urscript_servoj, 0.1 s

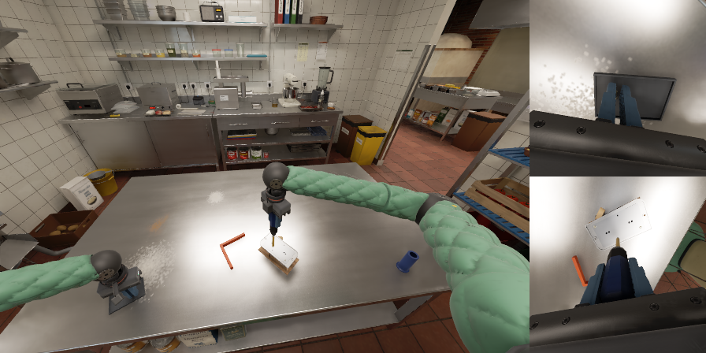R joints 64 42 -71 126 74 -101 140, 593 -103 1005, 0 0 -100, -87 -49 0, 32. L joints 76 78 -115 123 63 -60 -109, 501 452 779, 1 0 -100, -31 95 0, 8. Torso joints 757. Camera 149 -8 1533, 81 -11 -58, -13 -99 0
servoj([1.1090, 0.7407, -1.2417, 2.1994, 1.2917, -1.7664, 2.4382]) # right
rq_move(180) # right
servoj([1.3206, 1.3617, -2.0020, 2.1383, 1.1049, -1.0420, -1.9102]) # left
rq_move(237) # left
set_torso([0.757])

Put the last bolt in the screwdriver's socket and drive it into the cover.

servoj([1.1106, 0.7404, -1.2404, 2.2002, 1.2937, -1.7679, 2.4390]) # right
rq_move(203) # right
servoj([1.3171, 1.3584, -2.0039, 2.1343, 1.1023, -1.0370, -1.9087]) # left
rq_move(234) # left
